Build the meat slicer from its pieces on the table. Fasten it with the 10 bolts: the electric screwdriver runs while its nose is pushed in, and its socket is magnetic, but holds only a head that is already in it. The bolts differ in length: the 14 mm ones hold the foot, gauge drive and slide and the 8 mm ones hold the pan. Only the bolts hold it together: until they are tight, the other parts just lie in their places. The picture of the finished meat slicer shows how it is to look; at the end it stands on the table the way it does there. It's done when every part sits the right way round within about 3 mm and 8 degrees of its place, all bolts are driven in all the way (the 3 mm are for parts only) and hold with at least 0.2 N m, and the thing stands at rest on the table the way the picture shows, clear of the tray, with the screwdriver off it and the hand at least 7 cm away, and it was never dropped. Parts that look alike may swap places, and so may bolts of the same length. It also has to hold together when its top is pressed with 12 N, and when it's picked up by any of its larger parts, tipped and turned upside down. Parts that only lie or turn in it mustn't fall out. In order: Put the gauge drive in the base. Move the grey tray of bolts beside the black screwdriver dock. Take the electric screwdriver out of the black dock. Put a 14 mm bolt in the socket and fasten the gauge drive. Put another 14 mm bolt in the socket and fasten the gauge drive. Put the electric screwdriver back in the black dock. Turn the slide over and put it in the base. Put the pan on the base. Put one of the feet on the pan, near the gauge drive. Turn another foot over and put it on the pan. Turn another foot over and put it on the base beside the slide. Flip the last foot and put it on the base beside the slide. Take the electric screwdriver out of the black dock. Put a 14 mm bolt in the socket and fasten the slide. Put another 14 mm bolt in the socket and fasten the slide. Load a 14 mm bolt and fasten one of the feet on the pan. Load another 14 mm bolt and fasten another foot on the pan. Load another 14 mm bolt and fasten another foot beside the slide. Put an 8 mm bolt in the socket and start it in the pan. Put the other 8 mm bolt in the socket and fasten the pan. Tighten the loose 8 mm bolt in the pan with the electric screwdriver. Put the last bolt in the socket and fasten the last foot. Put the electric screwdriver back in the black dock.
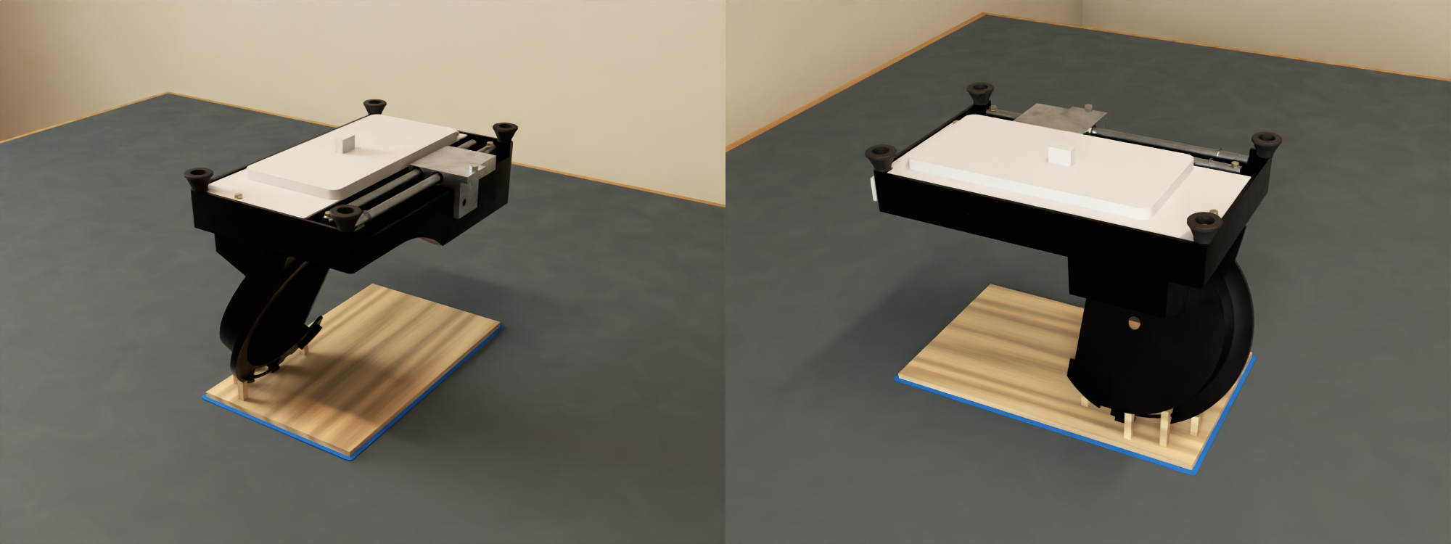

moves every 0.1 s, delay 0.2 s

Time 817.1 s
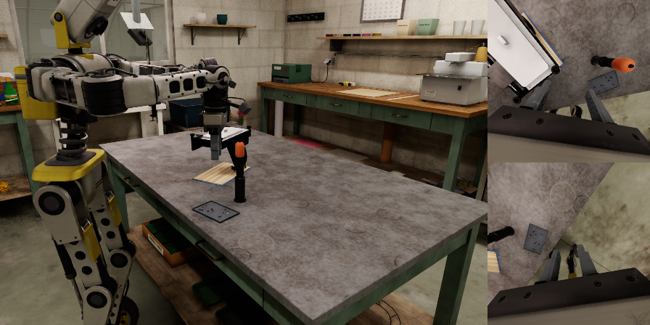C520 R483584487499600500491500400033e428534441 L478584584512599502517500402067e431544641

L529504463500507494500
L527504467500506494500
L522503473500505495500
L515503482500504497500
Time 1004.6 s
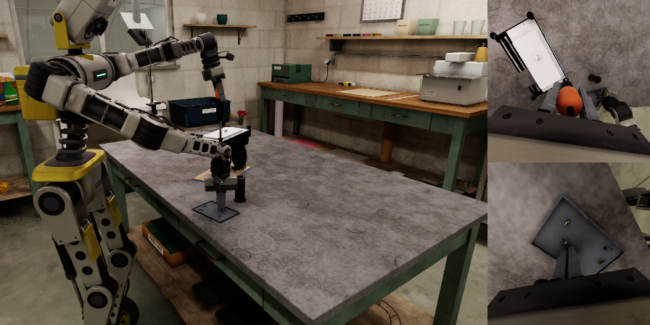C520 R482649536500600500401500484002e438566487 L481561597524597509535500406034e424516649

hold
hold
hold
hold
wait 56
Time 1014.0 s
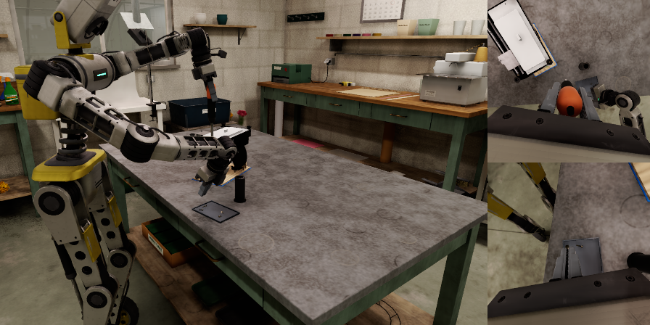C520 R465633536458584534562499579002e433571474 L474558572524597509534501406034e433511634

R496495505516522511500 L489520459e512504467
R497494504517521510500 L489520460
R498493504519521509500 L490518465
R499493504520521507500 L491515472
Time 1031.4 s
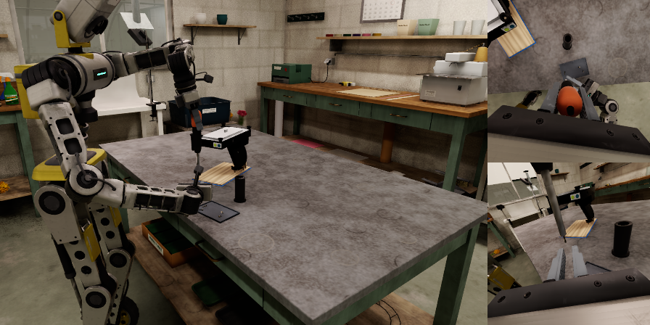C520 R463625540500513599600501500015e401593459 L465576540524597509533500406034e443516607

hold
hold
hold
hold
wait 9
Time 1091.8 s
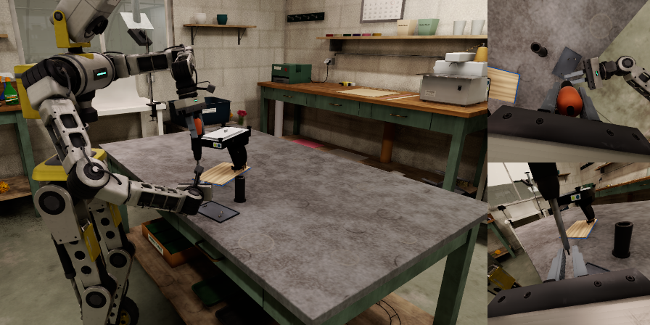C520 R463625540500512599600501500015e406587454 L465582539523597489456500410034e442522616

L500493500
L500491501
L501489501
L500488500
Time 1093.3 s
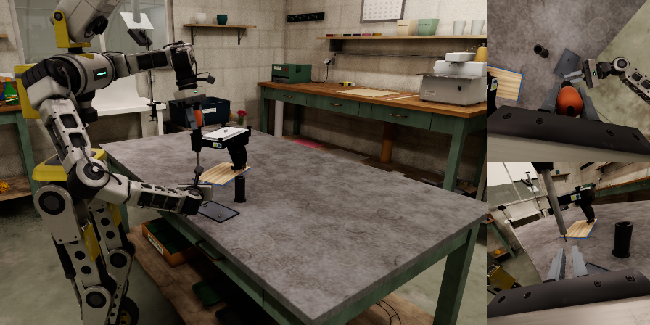C520 R463625540500512599600501500015e406587454 L465575539523597489456500410034e442519616

hold
hold
hold
hold
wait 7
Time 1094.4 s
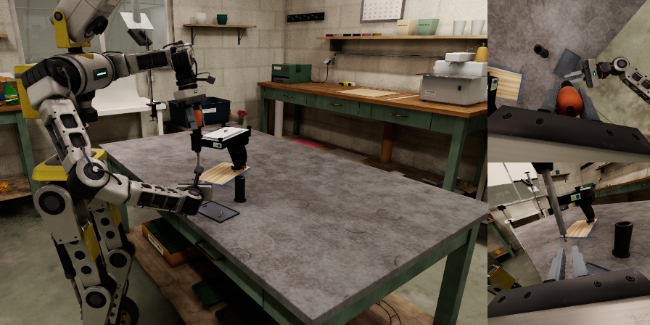C520 R463625540500512599600501500015e406587454 L465575539523597489456500410034e442519616

hold
hold
hold
hold
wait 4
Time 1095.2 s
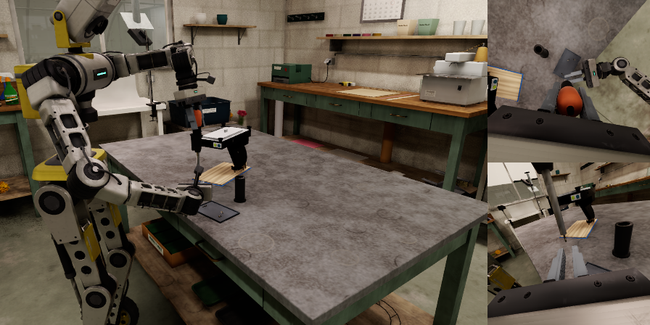C520 R463625540500512599600501500015e406587454 L465575539523597489456500410034e442519616

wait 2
R500500500499500500500
R501501500497499499500 L500496504
R503501499494497499503 L501491509500498500500
R506502498488495499500 L502484516500496500500
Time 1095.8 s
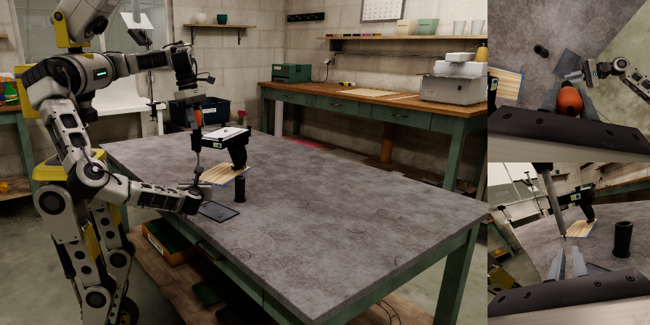C520 R463625540500513599600501500015e406587454 L465575539523597489456500410034e442519616

R508503497482493499495 L503478524500495500500e491487519
R509503496478490498500 L504475532500493500500
R511503495475488497497 L505475538500492500500
R513504494473488495500 L505476542500492500500
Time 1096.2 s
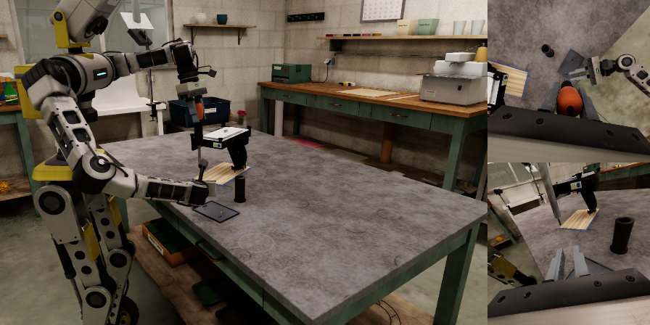C520 R465626539493530595600500507014e412582453 L466569546523597490460500408034e440515622

R514505493473489494500 L504479543500492500500
R514504492473489493500e529470515 L504482543500492500500
R514503491474488492500 L504485543501492500500
R515502491475488490500 L504486545501492500500e478497528
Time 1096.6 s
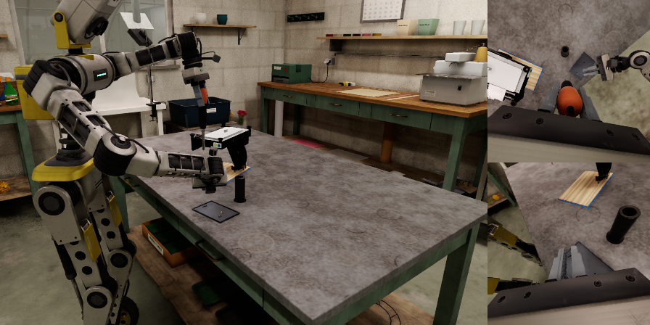C520 R471628537481565574597500525011e426571456 L468559564524597492472500404034e433513636

R515501491475488489503 L504487546500492500500
R516500490475488488500 L505488546500492500500
R517500491476489488496 L506489544500492500500
R515501492479490488500 L508489545500492500500
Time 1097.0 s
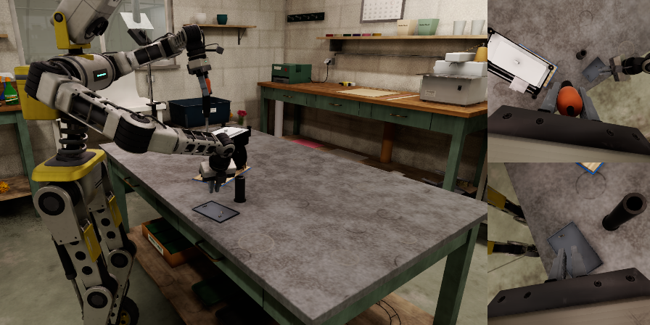C520 R477629533482590540590499543014e436559464 L470553584525597496484500401034e423512649

R513500494483491490500 L508489546500492500500e480502518
R509499496488494493500 L508491547500492500500
R506499497493496495500 L507493546501491500500
R503501498497498497500 L506494545501491500500
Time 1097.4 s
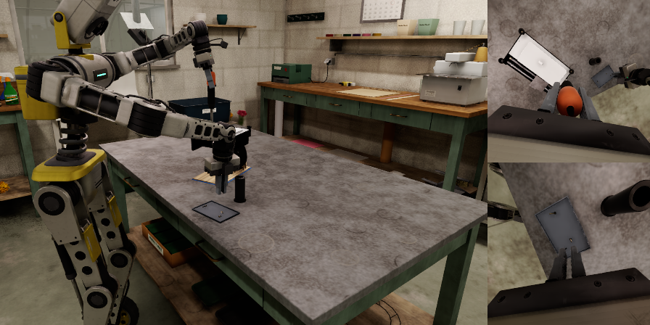C520 R484630529495600507582500557010e441553474 L473549604525597498496499400034e414514658

R501500500 L505493545500492499500
L504493546500492499500
L504494547500492500500e486501508
L505496546500492500500
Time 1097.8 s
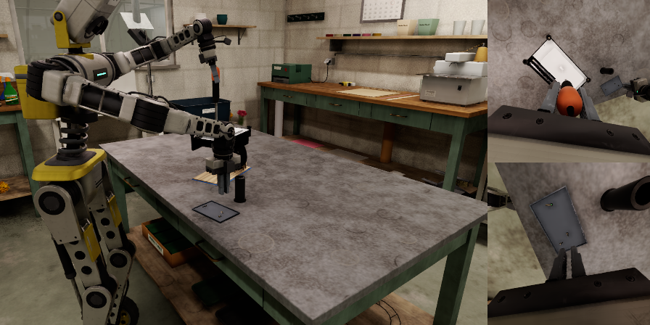C520 R485630529500600500580500559010e442552476 L476546624525597502509500400034e407516664

L505497545500492500500
L505500545501492500500
L506501545501492500500
L505503541500493500500
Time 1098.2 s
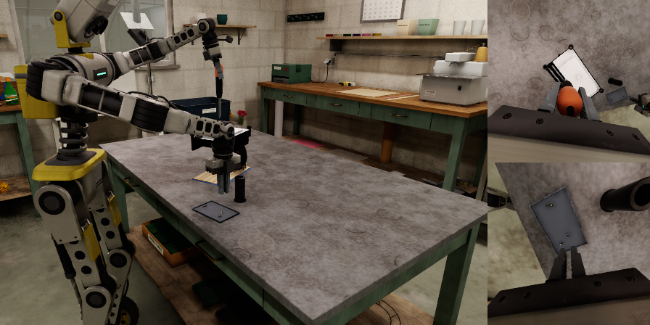C520 R485629529500600500580500559010e442551476 L478544645525597505521499402034e402518667

L504505535500494500500
L503509525500496499500
L502511515501497499500
L500509507
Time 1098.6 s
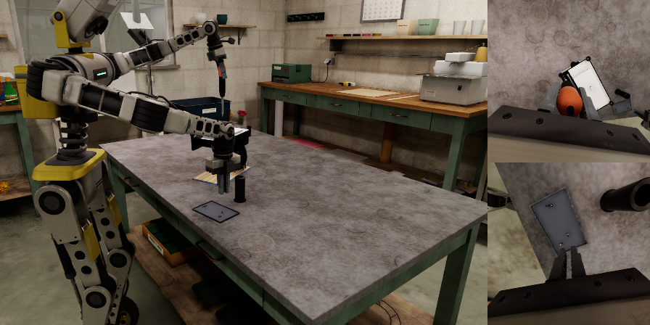C520 R485629529500600500580500559010e442552476 L480546663524597508531500405034e400519668

L500506502
hold
L500500499
hold
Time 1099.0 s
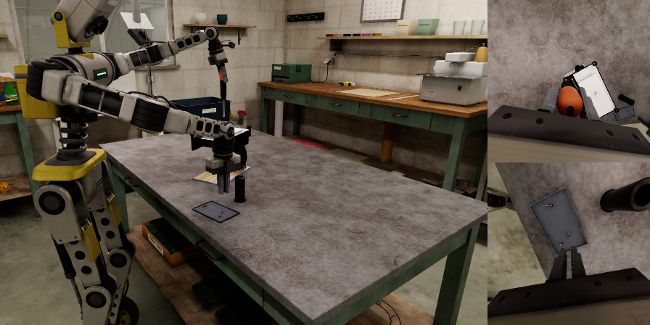C520 R485629529500600500580500559010e442552476 L480551668524597509534500406034e399521668

hold
hold
hold
hold
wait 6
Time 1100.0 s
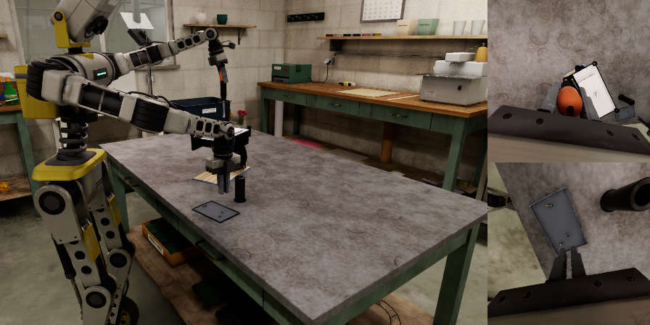C520 R485629529500600500580500559010e442552476 L481551668524597509534500406034e399521668

hold
hold
hold
hold
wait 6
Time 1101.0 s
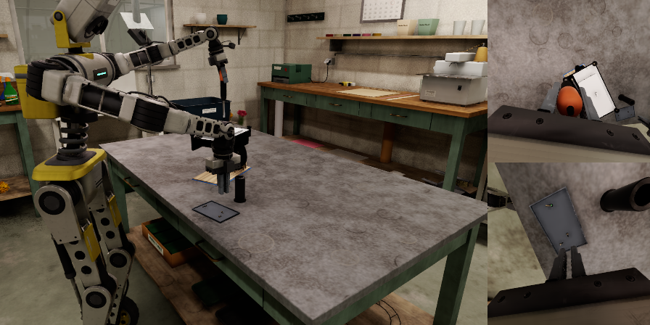C520 R485629529500600500580500559010e442552476 L481551668524597509534500406034e399521668

hold
hold
hold
hold
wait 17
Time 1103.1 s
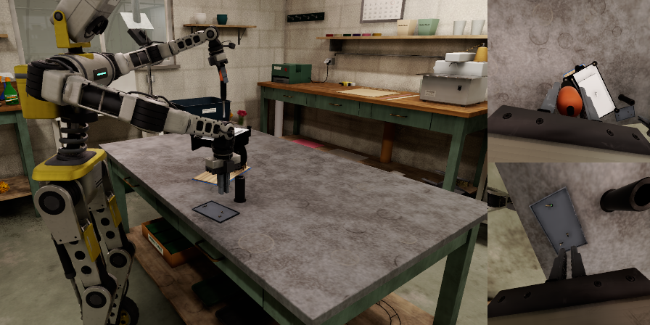C520 R485629529500600500580500559010e442552476 L481551668524597509534500406034e399521668

hold
hold
hold
hold
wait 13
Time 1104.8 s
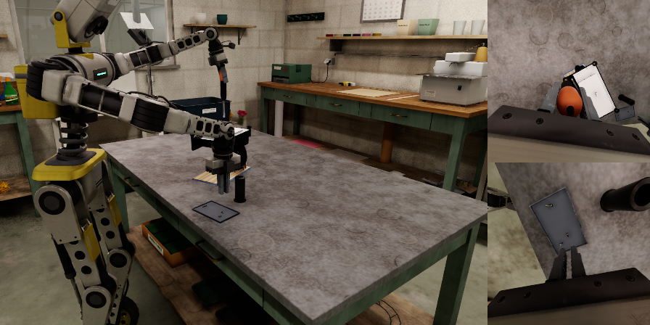C520 R485629529500600500580500559010e442552476 L481551668524597509534500406034e399521668

hold
hold
hold
hold
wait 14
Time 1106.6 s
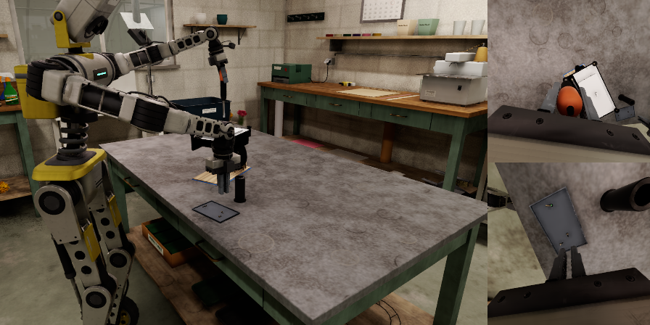C520 R485629529500600500580500559010e442552476 L481551668524597509534500406034e399521668

hold
hold
hold
hold
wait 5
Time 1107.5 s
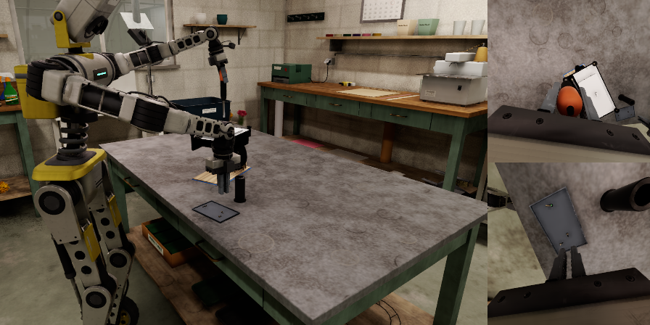C520 R485629529500600500580500559010e442552476 L481551668524597509534500406034e399521668

R500506499 L499502500
R499515499 L499506500
R499525499 L499509500
R499533499 L499510500
R500532499500499500500e497515512 L499507500
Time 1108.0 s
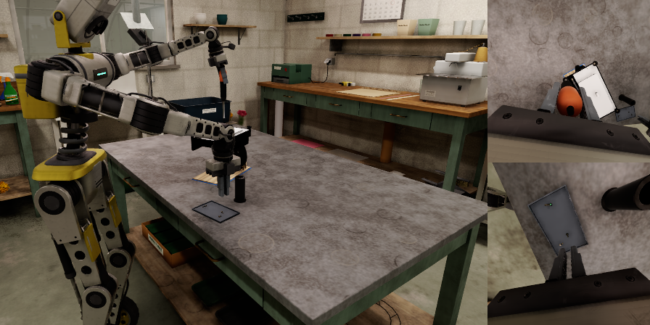C520 R485633528500600500580500559010e441553477 L480552668524597509534500406034e399522669

R501526500 L500504499e499498500
R501518500500500500500 L500502500
R499512500 L500500500
R500506500 L500501500
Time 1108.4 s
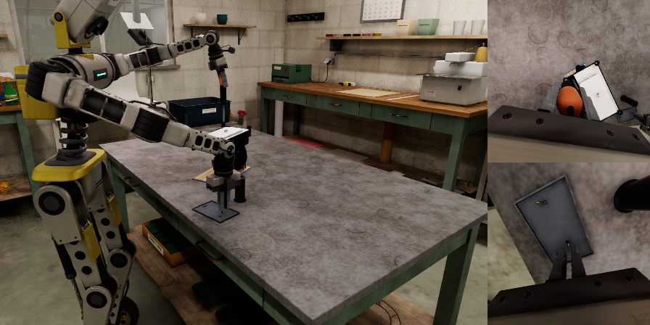C520 R486646528499600500580500560010e440560482 L480556668524597509534500406034e398523669

R501504501 L500502500
hold
R500501500
R500501500500500500503
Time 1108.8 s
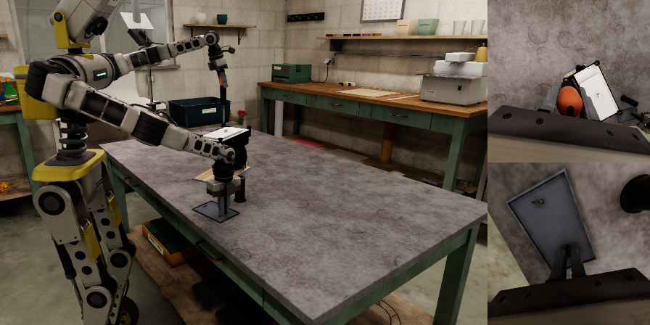C520 R485649528499600500580501560010e439562484 L480556668524597509534500406034e398522669

R500501500500500500503
R500501500500500500497 L500502500
hold
hold
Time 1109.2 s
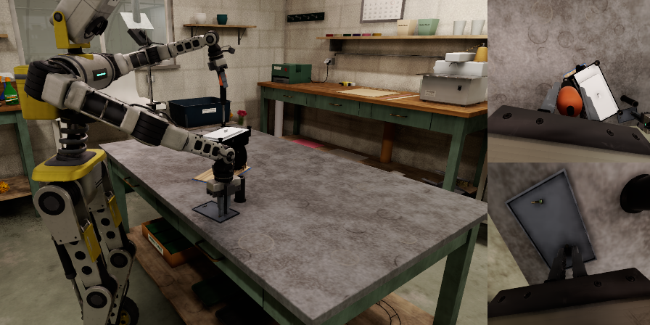C520 R485649528499600500580500560013e439562484 L480556668524597509534500406034e398522669

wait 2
R499501501
R498501501
R498501502
hold
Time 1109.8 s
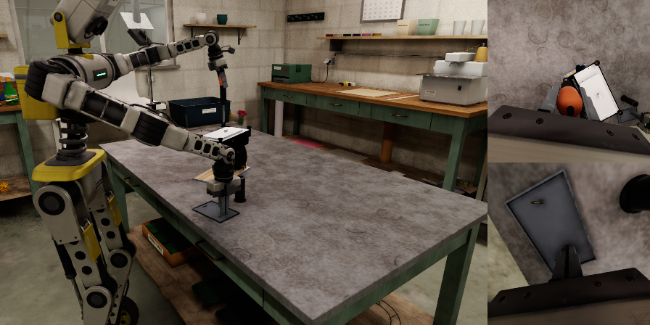C520 R485649528500600500580500560004e439562484 L480556668524597509534501406034e397522669

hold
R499501501500500500495
hold
hold
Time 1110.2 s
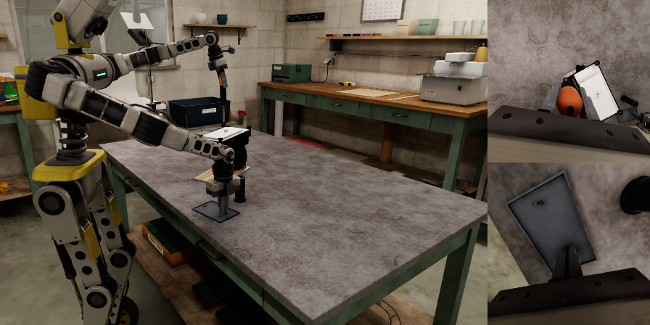C520 R485649529500600500580500560003e439562484 L480556668524597509534501406034e397522669

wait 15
L500501500
L500499500
L500497500
L499496500
L500496499
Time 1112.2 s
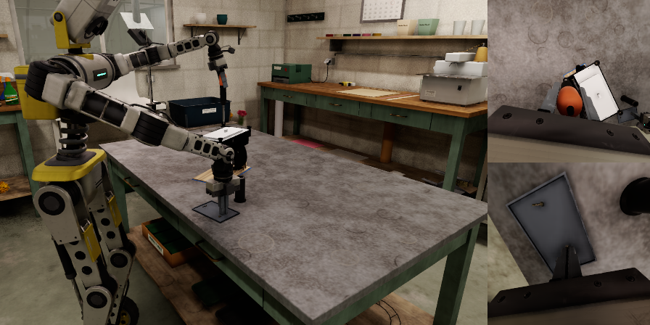C520 R485649529500600500580500560002e439562484 L480556668524597509534500406034e397522669

L500499499
L500501499
L500503500
hold
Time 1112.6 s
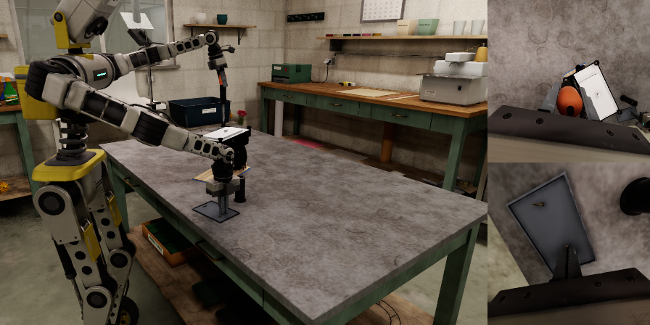C520 R485649529500600500580500560002e439562484 L480556668524597509534500406034e398522669

L500501500
hold
hold
hold
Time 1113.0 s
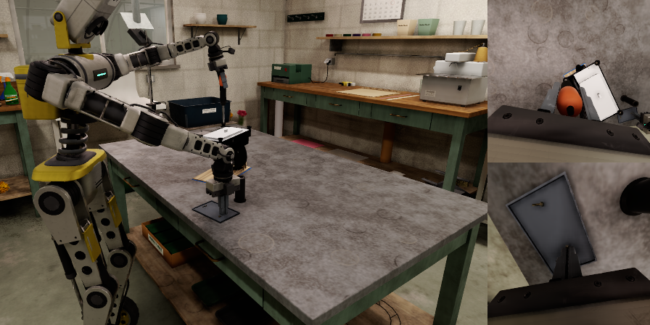C520 R485649529500600500580500560002e439562484 L480557668524597509534500406034e397523669

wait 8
L500501499
hold
L500501500
L500501501
L500501500
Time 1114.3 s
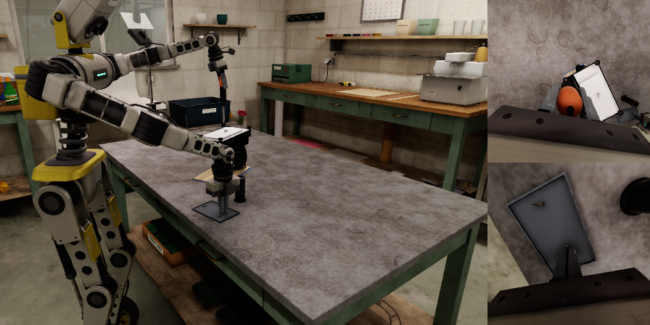C520 R485649529500600500580500560002e439562484 L480558667524597509534500406034e397523669

L500501500
L500501500
hold
hold
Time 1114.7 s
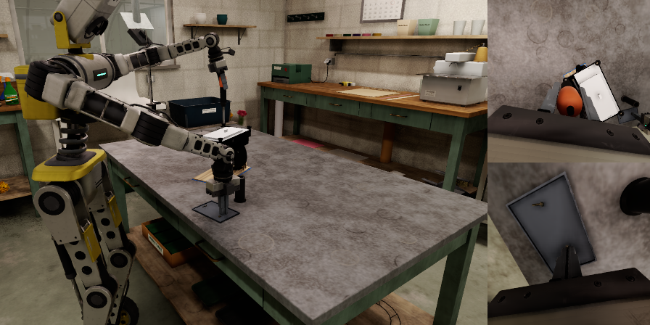C520 R485649529500600500580500560002e439562484 L480558668524597509534500406034e397523669

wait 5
L500501500
hold
hold
hold
L500500500
L500499500
L499498500
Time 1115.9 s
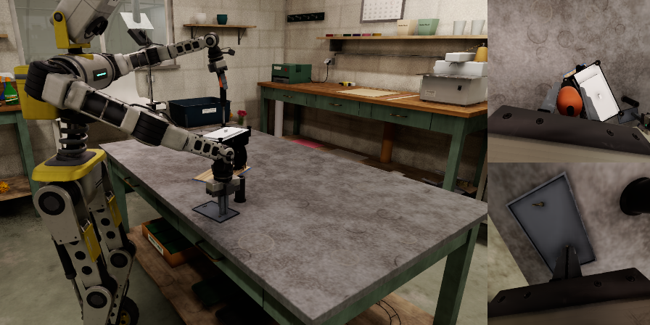C520 R485649529500600500580500560002e439562484 L480558668524597509534500406034e397523669

L500497500
hold
L500498499
L500500499
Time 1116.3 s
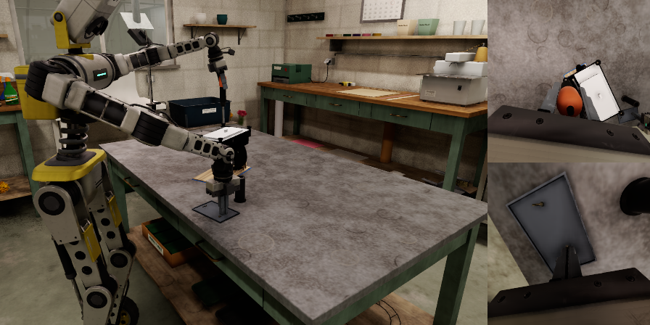C520 R485649529500600500580500560002e439562484 L480558668524597509534500406034e397523669

L500501500
L500501500
L500501500
hold
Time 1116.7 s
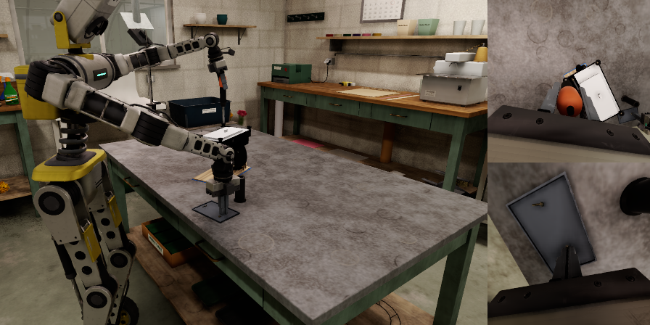C520 R485649529500600500580500560002e439562484 L480558668524597509534500406034e397523669

hold
hold
hold
hold
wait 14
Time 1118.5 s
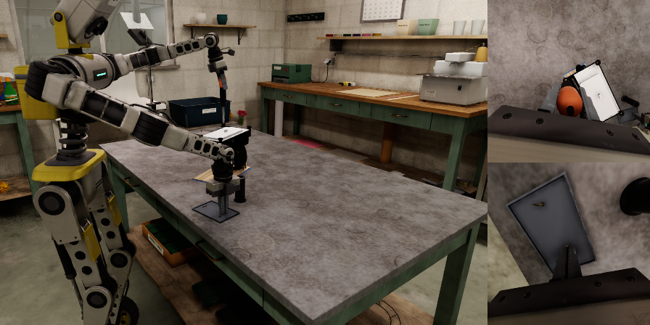C520 R485649529500600500580500560002e439562484 L480558668524597509534500406034e397523669

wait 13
R500500500
R500497500 L500501500
R500492500 L500502500
R500484500502501501500 L500504500
R498480501504502503500 L500506500
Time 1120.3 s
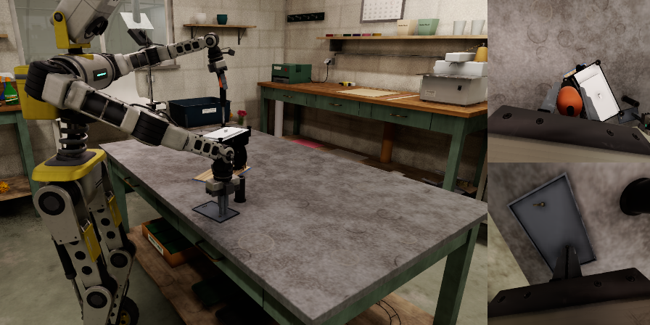C520 R485649529500600500580500560002e439562483 L480558668524597509534500406034e397523669

R492483503509505507500 L500506500
R486488507516509511500 L500506500
R484490509521511513500 L500506500499500501500
R483490510524512513500e489509472
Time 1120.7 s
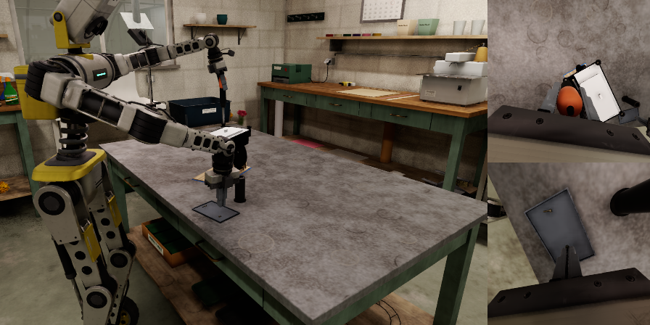C520 R482641530493599511584500555002e440559478 L480559667525596509534500406034e397524670

R483490509525513512500
R484489509525513511500 L500505501
R484489509526513510500
R485489509527513509500 L500505500
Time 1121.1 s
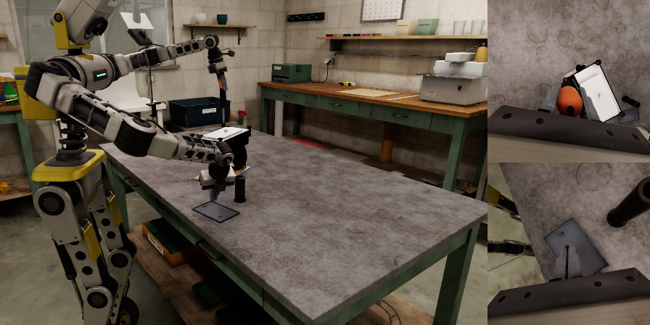C520 R475636534481586548593500538002e435564466 L480560667524597509534501406034e397524670

R486488509527513507500
R486487509527513506500
R487487508527513504500
R488488506527512503500 L500505500
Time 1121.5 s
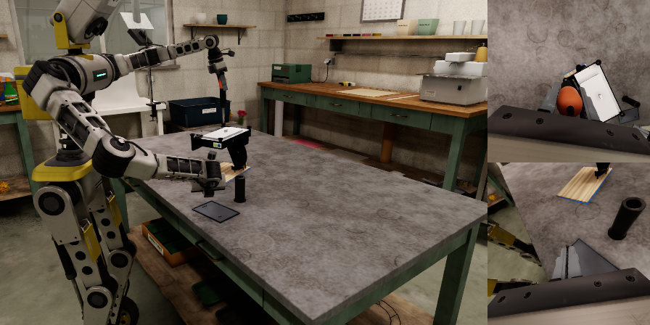C520 R468631538485557581598500518002e423573455 L480560667524597509534500406034e397524669

R491490504522510502500
R494493503515507501500
R497497502507504500500 L500506500
R499499502502501500500
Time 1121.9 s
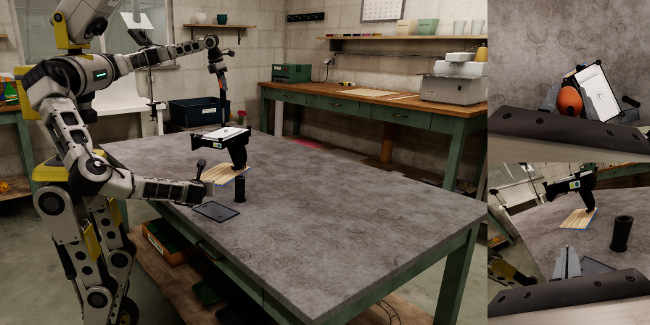C520 R464626539499525597600500501002e409584451 L480560667524597509534501406034e397524669

hold
hold
hold
hold
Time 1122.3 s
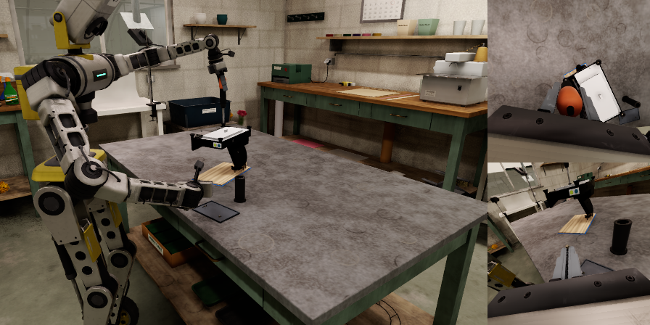C520 R463625540501521598600500499002e406586451 L480560667524597509534501406034e397524670

hold
hold
L500505500
hold
